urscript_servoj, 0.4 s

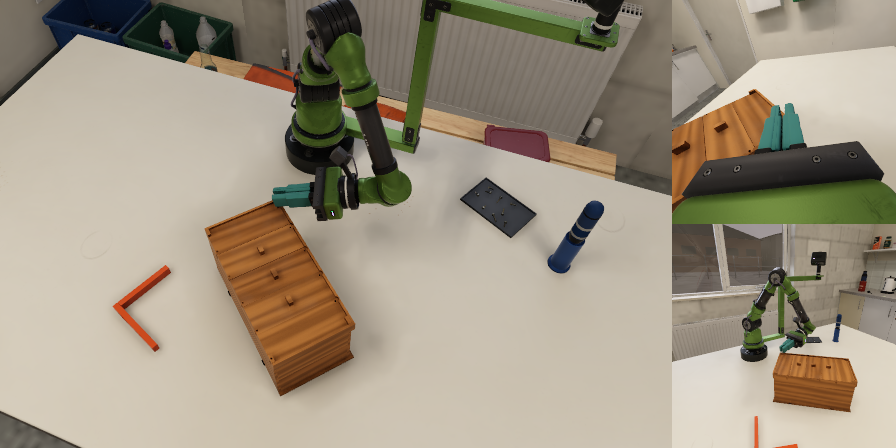R joints -29 29 20 126 -107 125 -63, 294 39 175, 30 -93 -19, -95 -31 0, 6. Camera 871 370 1014, -54 -20 -82, -36 93 1
servoj([-0.5024, 0.5011, 0.3527, 2.1932, -1.8671, 2.1774, -1.1034])
rq_move(239)

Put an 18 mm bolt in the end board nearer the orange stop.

servoj([-0.5027, 0.5020, 0.3519, 2.1914, -1.8684, 2.1764, -1.1036])
rq_move(201)
